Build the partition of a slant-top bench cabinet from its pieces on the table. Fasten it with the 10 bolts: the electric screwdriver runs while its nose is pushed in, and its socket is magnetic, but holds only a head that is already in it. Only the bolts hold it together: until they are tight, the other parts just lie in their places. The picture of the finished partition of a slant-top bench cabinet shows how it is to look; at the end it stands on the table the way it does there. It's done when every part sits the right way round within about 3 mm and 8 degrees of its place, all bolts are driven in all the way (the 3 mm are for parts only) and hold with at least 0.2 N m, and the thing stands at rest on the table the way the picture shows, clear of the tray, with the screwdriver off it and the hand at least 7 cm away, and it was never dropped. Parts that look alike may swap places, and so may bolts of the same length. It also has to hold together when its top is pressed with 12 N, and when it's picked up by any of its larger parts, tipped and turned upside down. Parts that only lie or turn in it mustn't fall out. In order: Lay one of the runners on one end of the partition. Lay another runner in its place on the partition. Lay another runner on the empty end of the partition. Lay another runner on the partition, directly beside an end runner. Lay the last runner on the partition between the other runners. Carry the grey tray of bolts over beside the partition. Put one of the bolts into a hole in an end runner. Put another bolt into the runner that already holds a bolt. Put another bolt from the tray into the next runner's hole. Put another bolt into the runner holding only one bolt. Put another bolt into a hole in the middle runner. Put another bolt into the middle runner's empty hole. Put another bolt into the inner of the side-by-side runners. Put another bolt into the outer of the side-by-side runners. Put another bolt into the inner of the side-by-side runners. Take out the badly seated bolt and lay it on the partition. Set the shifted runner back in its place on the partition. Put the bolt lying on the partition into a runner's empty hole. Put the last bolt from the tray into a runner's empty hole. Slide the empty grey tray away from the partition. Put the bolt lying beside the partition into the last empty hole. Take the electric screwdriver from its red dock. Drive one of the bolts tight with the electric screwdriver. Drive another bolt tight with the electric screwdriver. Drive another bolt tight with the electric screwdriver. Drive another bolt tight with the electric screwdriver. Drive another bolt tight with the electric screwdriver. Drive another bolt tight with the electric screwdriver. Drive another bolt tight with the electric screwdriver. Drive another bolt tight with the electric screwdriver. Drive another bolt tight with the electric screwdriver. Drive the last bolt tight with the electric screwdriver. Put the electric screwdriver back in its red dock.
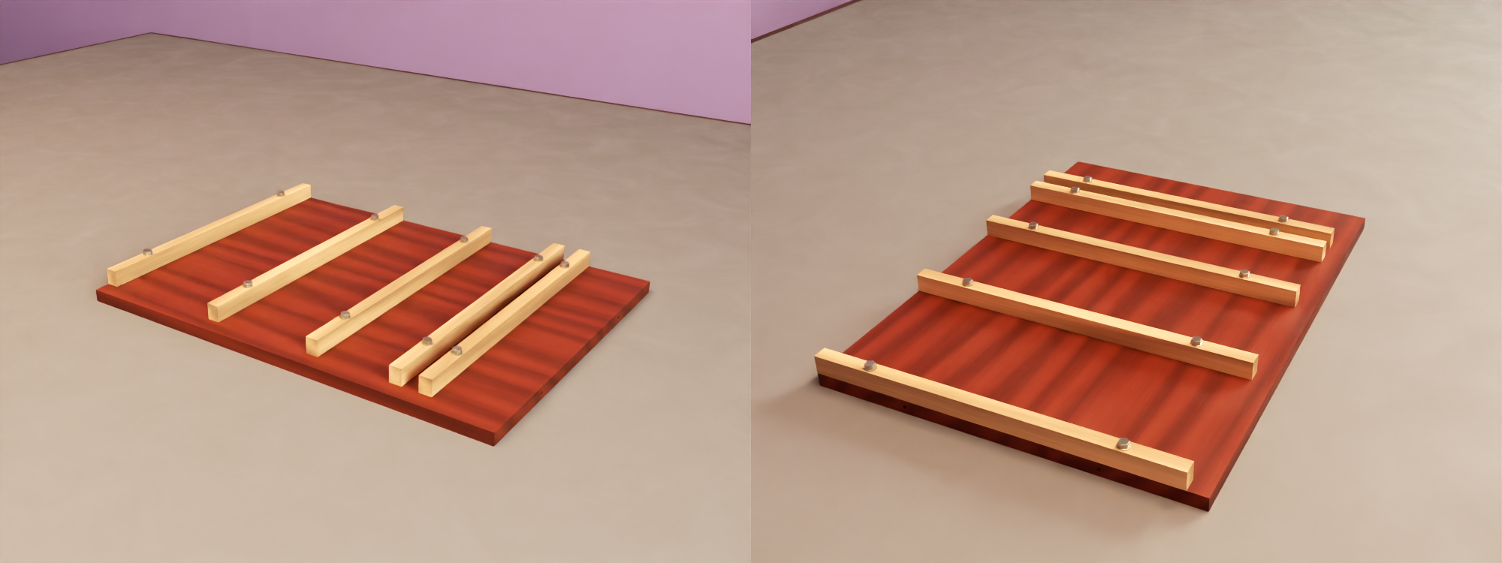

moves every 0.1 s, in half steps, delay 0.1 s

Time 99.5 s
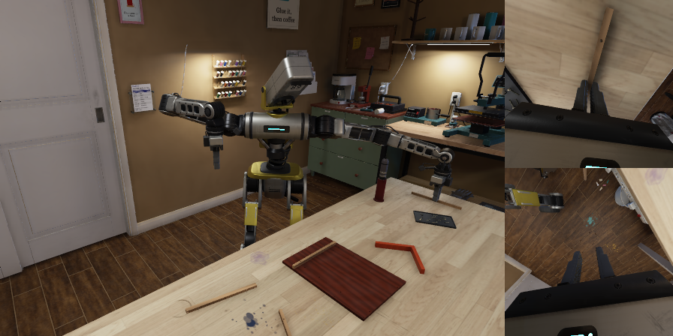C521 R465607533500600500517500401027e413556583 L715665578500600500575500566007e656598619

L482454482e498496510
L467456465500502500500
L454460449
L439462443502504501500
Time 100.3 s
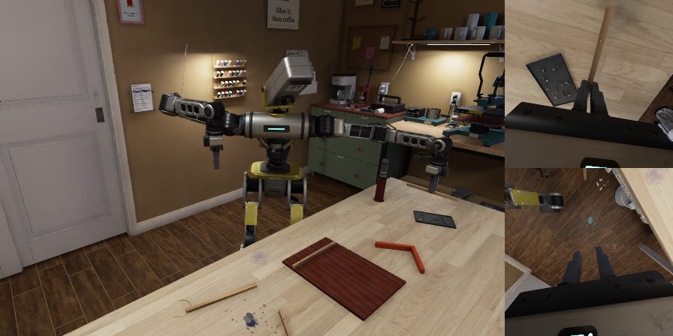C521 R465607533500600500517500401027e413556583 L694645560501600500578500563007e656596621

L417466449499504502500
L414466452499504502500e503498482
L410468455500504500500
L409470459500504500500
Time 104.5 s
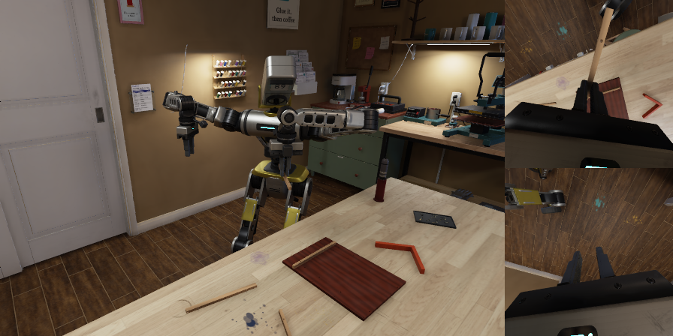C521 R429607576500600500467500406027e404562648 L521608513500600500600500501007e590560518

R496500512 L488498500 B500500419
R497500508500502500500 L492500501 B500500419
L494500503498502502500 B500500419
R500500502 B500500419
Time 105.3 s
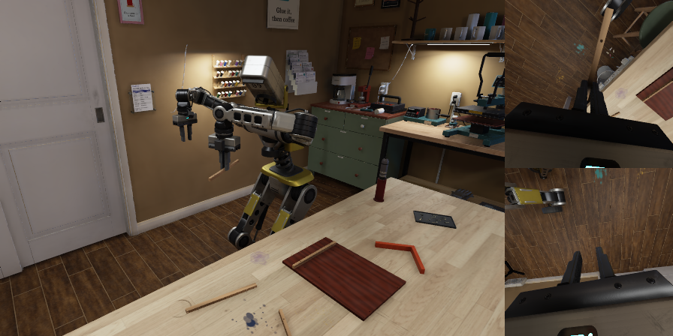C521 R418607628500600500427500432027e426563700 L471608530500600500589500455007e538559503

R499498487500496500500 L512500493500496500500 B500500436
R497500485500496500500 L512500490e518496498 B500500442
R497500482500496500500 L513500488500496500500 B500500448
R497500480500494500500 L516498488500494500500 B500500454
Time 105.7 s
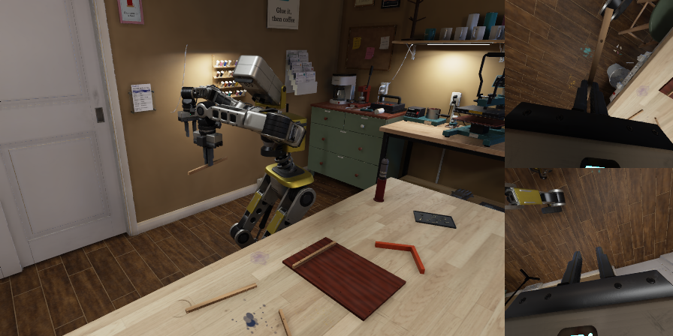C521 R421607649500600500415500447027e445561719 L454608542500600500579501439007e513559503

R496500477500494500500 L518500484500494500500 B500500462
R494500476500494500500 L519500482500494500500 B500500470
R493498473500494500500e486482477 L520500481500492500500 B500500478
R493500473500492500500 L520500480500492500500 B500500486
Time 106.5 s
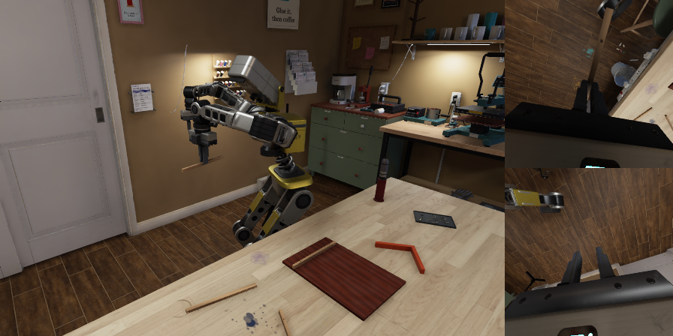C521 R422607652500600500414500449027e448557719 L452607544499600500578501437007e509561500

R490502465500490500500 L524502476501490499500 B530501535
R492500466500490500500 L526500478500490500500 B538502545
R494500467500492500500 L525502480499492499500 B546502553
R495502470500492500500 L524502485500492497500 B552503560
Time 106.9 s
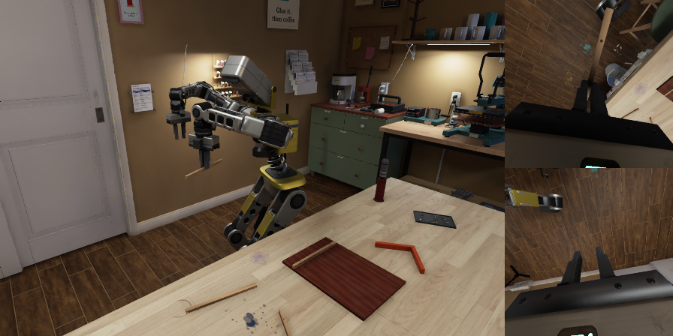C521 R406607629500600500424500435027e424555699 L455607528499600500587501451007e517564493

R498500474500492500500 L521500488502492499500 B557504566
R500498476500494500500 L520500491500494500500 B562504572
R502500480500496500500 L519500493500496500500 B565504576
R501502486500496500500e501492486 L513500495500496500500 B567505578
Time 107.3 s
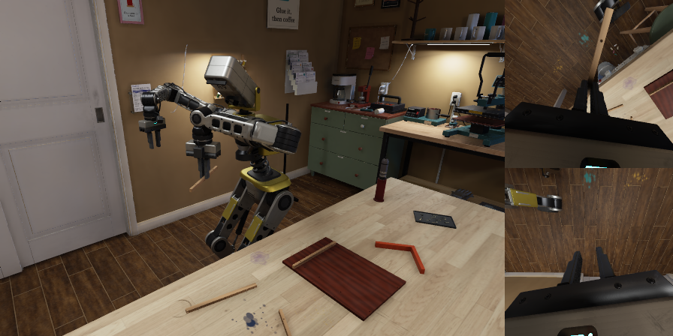C521 R386607589500600500443500418027e387554662 L458608504500600500597500475007e526566484

R504500489 L512500497500496500500 B568505579
R503498492501498502500 L508500499 B568505579
B566505577
L498500501 B563505574
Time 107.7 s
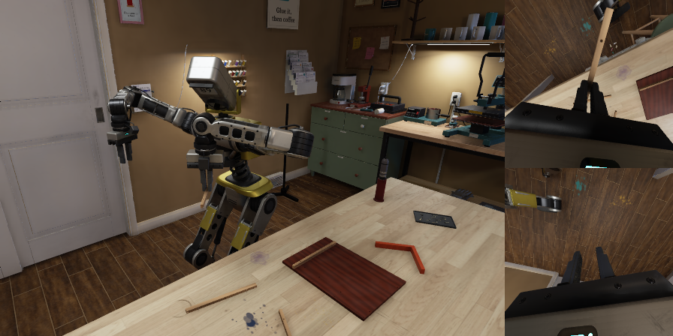C521 R371607542500600500466500406027e356553612 L464608478500600500600500501007e535567476

R499500506498502500500 L496500499500502500500 B560504570
R496500511 L492500499500504500500 B555503564
R491500515500504500500 L484500500500504500500 B549502557
R491498516500506500500 L482500497500506500500 B542502549
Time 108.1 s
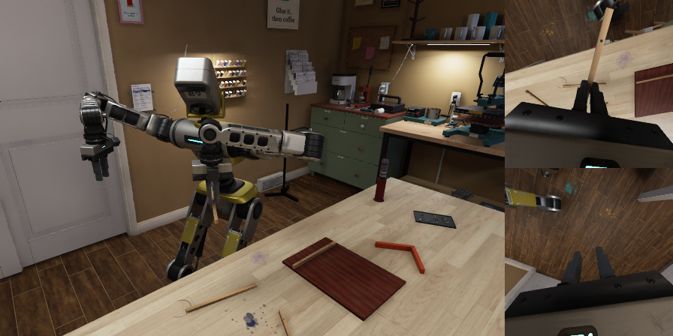C521 R367607496500600500488500401027e335553557 L471608455500600500597500523007e542566468

R488498520500506500500 L480500496500506500500 B534502540
R485500522500508500500 L476498495498506500500 B526501531
R483500525500508500500 L472498496498508500500 B518500521
R478500528500508500500 L468498495500508500500 B509500511
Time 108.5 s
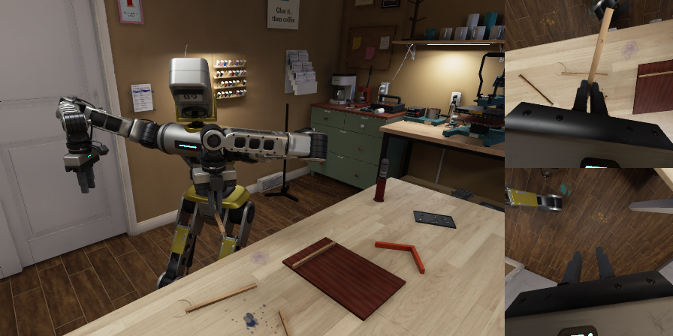C521 R367607479500600500494500400027e330554541 L473608444500600500596500529007e542565464

R477500528500510500500 L466500495500508500500
R484498525500508500500 L470500495500508500500
R488498517500504500500 L480500498500506502500
R493500507500502500500 L490500497e494490499
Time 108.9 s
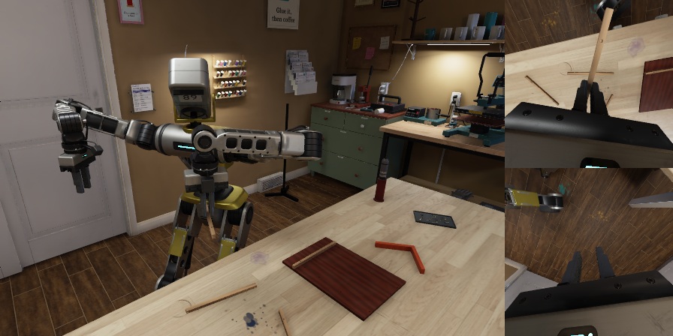C521 R363607481500600500490500401027e326556543 L468608441500600500597500525007e537563460

L498500498500502500500
hold
L500500500
hold
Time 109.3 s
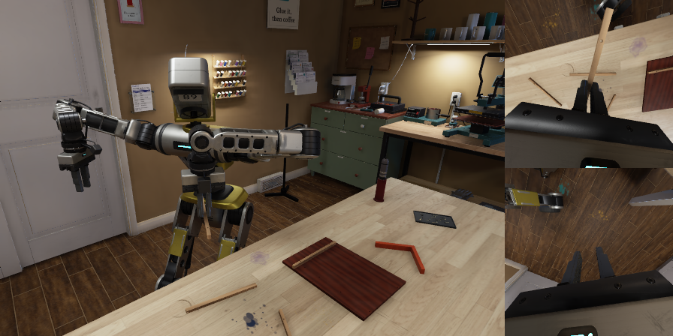C521 R362607482500600500489500401027e326556544 L466608441500600500597500523007e536561460

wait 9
E502499
E519492
E548480
E581466
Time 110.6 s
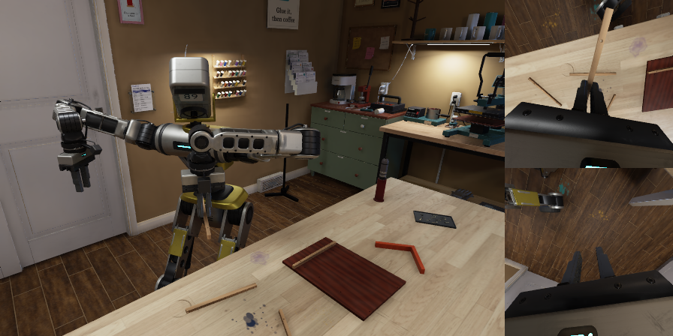C521 R362607482500600500489500401027e326556544 L466608441500600500597500523007e536561460

E604457
E609455
E594461
E563474
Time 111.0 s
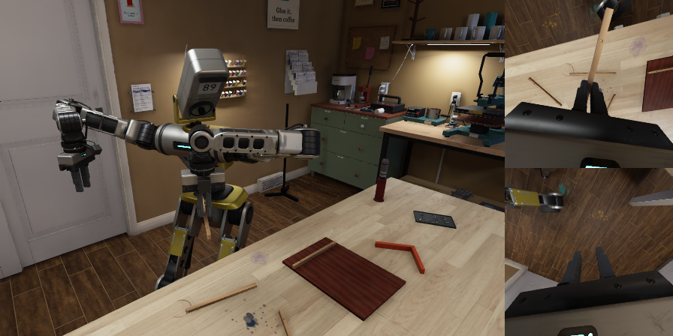C521 R362607482500600500489500401027e326556544 L466608441500600500597500523007e536561460

hold
hold
hold
hold
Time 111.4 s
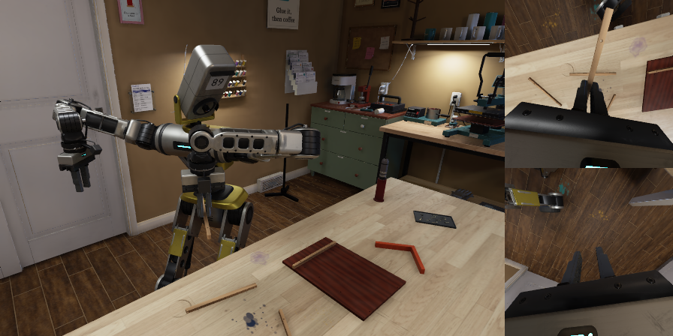C521 R362607482500600500489500401027e326556544 L466608441500600500597500523007e536561460

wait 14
L506502500500498500500
L518504500500492500500
L537512501500482500500
L555524498500472500500
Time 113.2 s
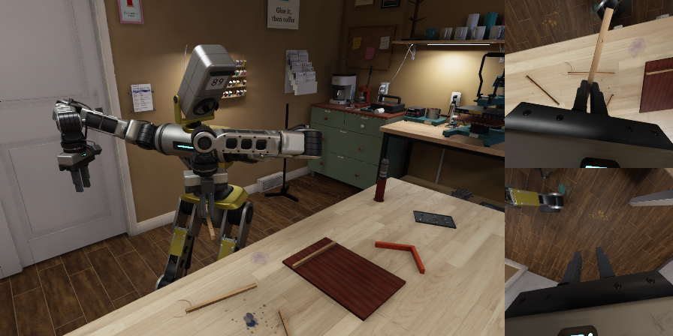C521 R362607482500600500489500401027e326556544 L470609441500600500595500530007e540563462

L572532500500464500500
L587538502500456500500
L594538503501454499500
L594534503501454499500
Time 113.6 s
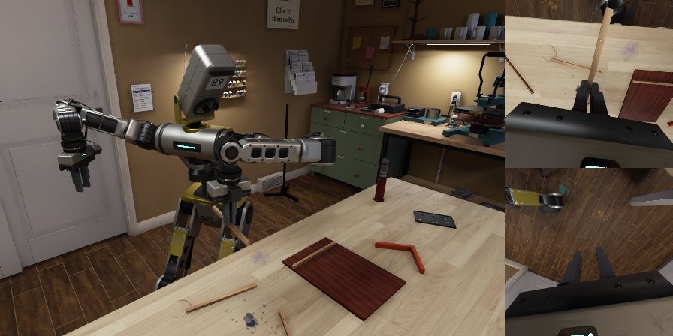C521 R362607482500600500489500401027e326556544 L488617441499600500581501558007e553572472

L592532502501452499500
L589534502499452499500
L591536503499454499500
L592536504501454499500
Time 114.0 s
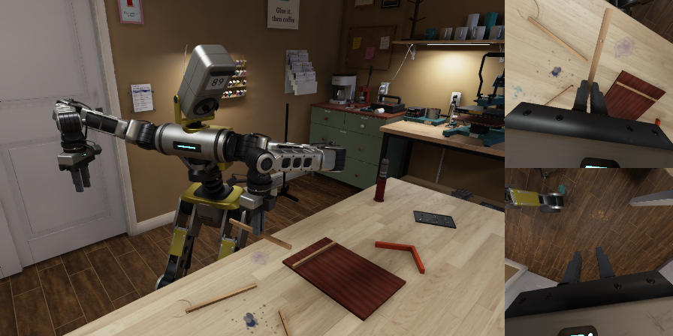C521 R362607482500600500489500401027e326556544 L509624441499600500556501583007e564583486

L592536504501452499500
L592536502499452499500e521542564
L593534497499454499500
L595534496500454500500
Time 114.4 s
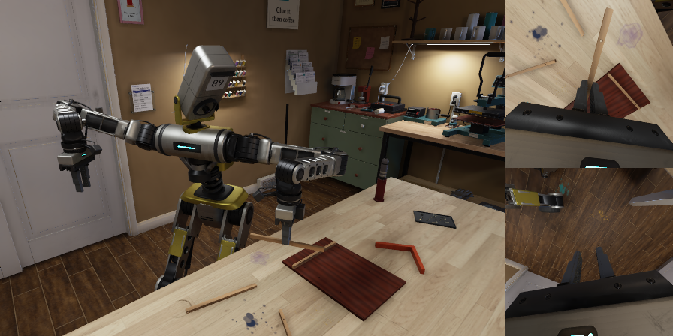C521 R362607482500600500489500401027e326557544 L529632441500600500523500597007e569591501

L595532496500452500500e507524546
L595532499500452497500
L594534500500454497500
L595536501500454500500e502516531
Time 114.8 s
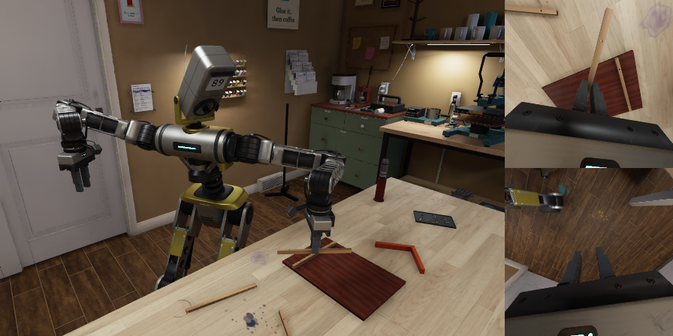C521 R362607482500600500489500401027e326557544 L547639441500600500491500600007e570595508

L597536503500454500500
L595538504499452499500
L589538502499454499500e498508511
L579538501499460499500
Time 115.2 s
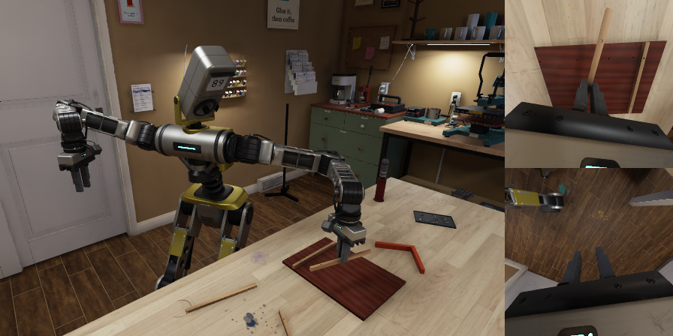C521 R362607482500600500489500401027e326557544 L568647442500600500457500590007e570597514

L565538499500468497500
L544538502501478499500
L523530499500488500500
L507522498
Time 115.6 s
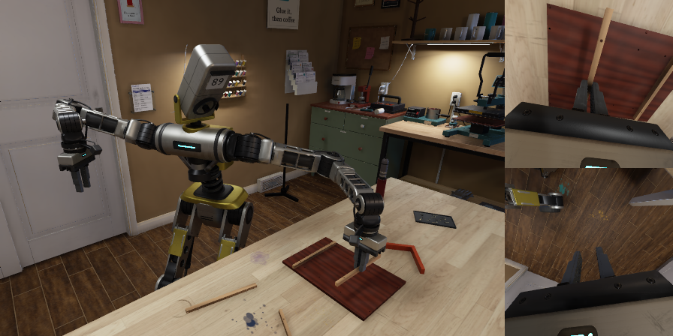C521 R362607482500600500489500401027e326556544 L581655442500600500438500579007e570597513

L500512500e499508501
hold
L499500499
hold
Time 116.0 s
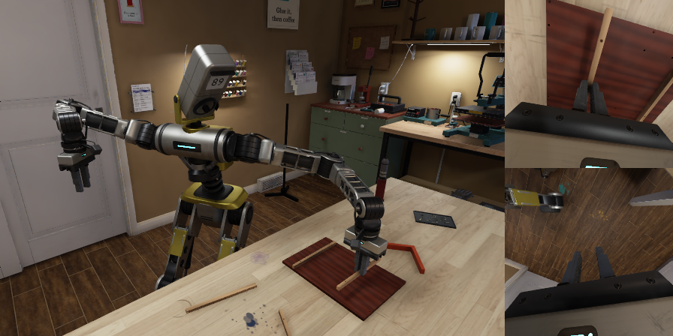C521 R362607482500600500489500401027e326556544 L581657442500600500438500578007e570598513

hold
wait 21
L499502501
L497506503
L496512504
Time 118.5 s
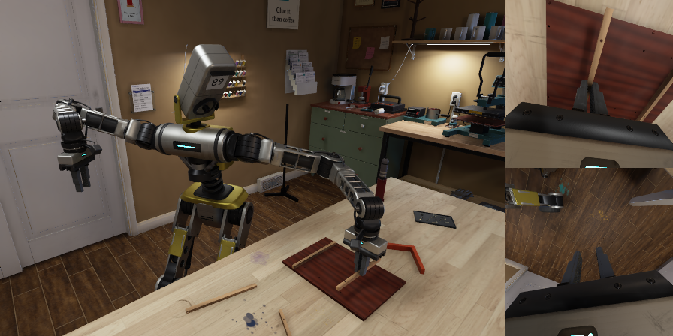C521 R362607482500600500489500401027e326556544 L581658442500600500438500578007e570598513

L493518505
L492522506499498501500
L493522505
L496520502
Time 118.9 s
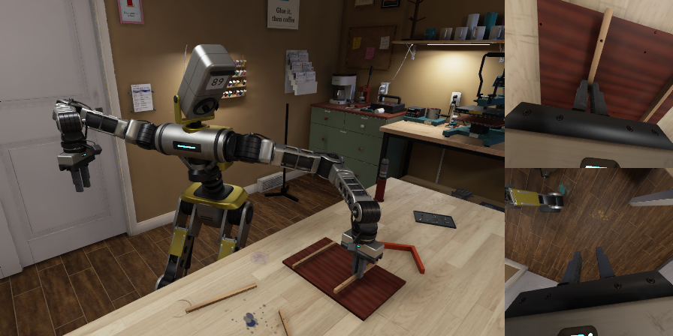C521 R362607482500600500489500401027e326556544 L580662443500600499437500578007e570599514

L499516501
L500512500
L500510500
hold
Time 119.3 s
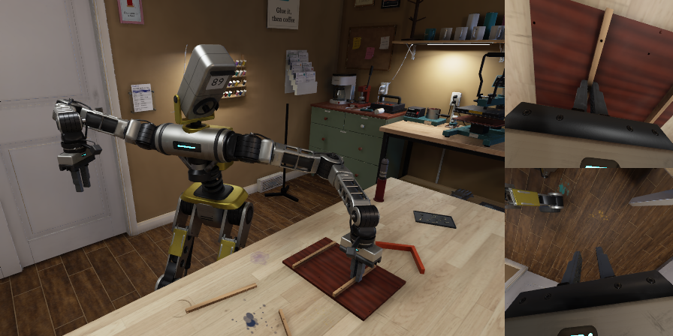C521 R362607482500600500489500401027e326556544 L579665443500600499437500578007e570599514

L499506501
hold
hold
hold
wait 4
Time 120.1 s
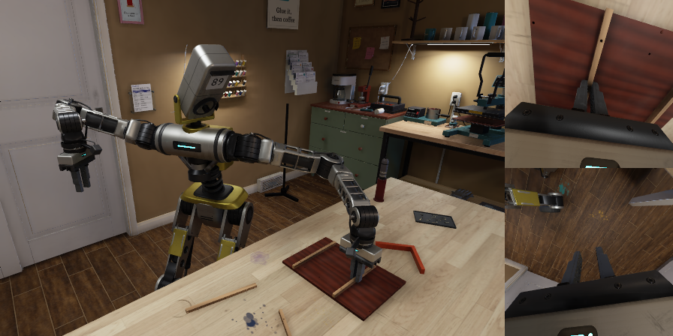C521 R362607482500600500489500401027e326556544 L579665443500600499437501578007e570599514

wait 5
L499506501501500501514
L499506501501500501508
hold
hold
hold
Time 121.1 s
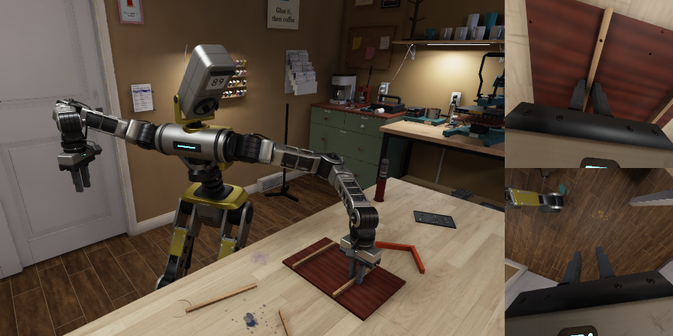C521 R362607482500600500489500401027e326556544 L579666443499600500437500578015e570599514

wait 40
L500498500
L500490500
L500480500e499506504
L499470499500504500500
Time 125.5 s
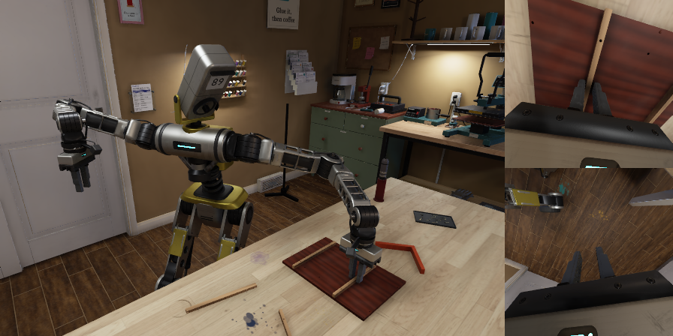C521 R362607482500600500489500401027e326556544 L579664443499600500437500578015e570599514

L497464497500512500500
L493464493500528500500
L488468484500548500504
L483476477500568500500e500492482
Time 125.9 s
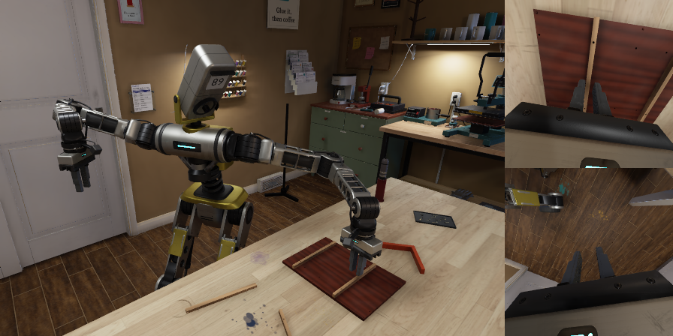C521 R362607482500600500489500401027e326556544 L577656441499600499455500589017e570597513

L480484474500582500500
L479488476500590500500
L477490474500594500500e499488477
L476490473500594500500
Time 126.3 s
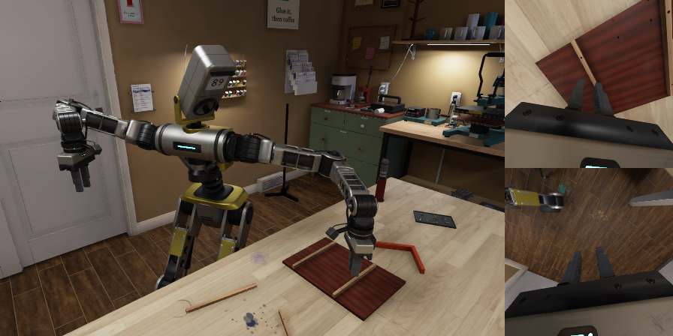C521 R362607482500600500489500401027e326556544 L573653437499600500511500599019e570595509

L477490474500592500500
L477490474499594499504
L477492474497594500500e496492478
L477492474500594500500
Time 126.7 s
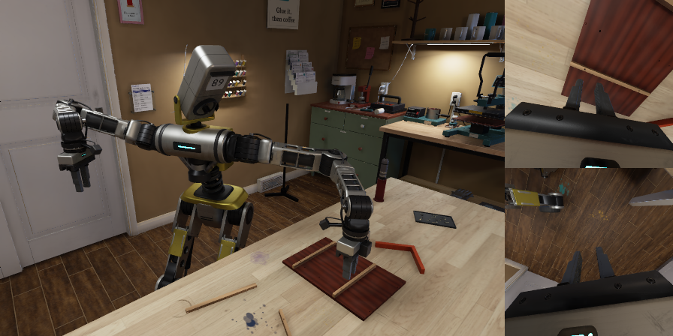C521 R362607482500600500489500401027e326556544 L567651431500600500579500562023e569592503

L476490473500594500500
L473490473500594500500
L474490475500594500500
L476492476500594500504
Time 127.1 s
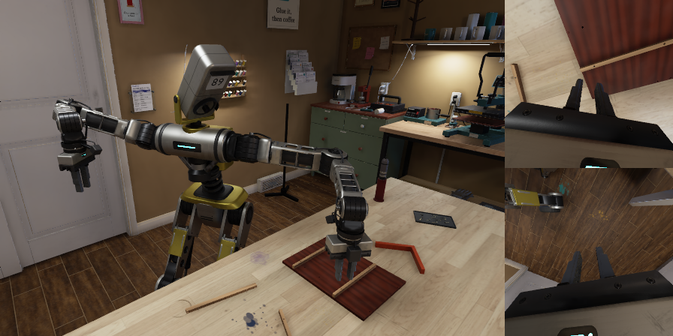C521 R362607482500600500489500401027e326556544 L562649425500600500600500495023e568588496

L477492474500592500500
L477490474500592500497
L476488473500594500500
L477490472500594500500
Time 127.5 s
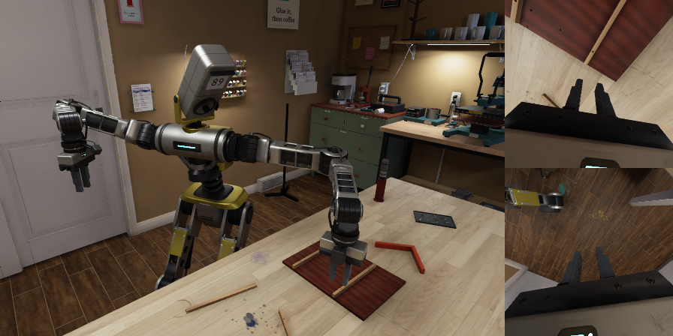C521 R362607482500600500489500401027e326556544 L558647420500600500579500438024e566586492

L477490472499594501500
L474488475499594501500
L476488476500594500500
L476490476501594499500
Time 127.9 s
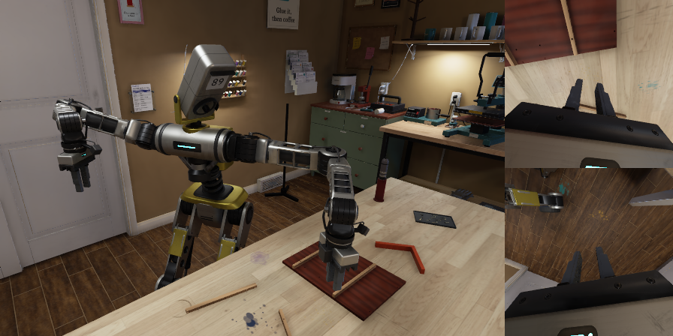C521 R362607482500600500489500401027e326556544 L552644414500600499519499402024e564584486

L474490475500594500500e484484473
L474490475500594500500
L477492474500594500500
L477492474500594500500e483486474
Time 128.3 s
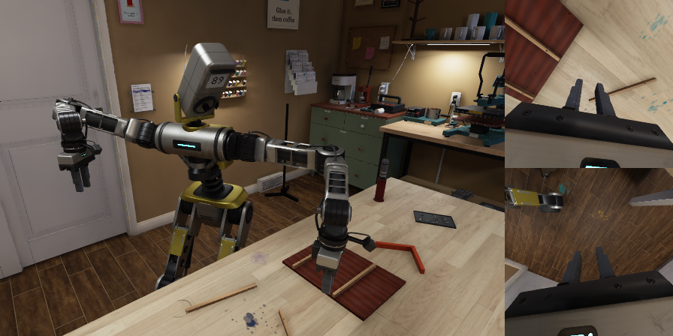C521 R362607482500600500489500401027e326555544 L547642409500600500451500413024e560581480

Re501506501 L477490474500590500500
L479492479500584500500e482488478
Re501506501 L483494483500570500500
L486492485499550501500e488484487
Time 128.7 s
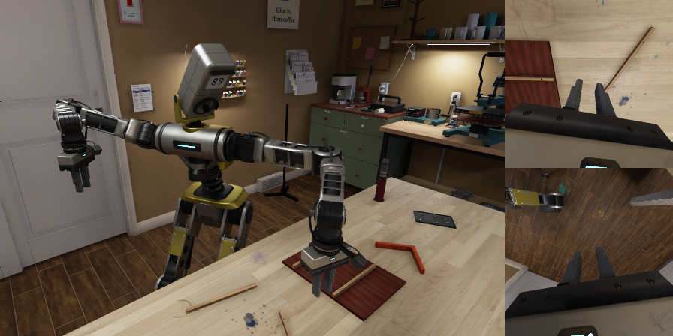C521 R362607482500600500489500401027e326556544 L542640403500600499406500466024e556579473

L493500493500530500500
hold
L500502500500504500500
hold
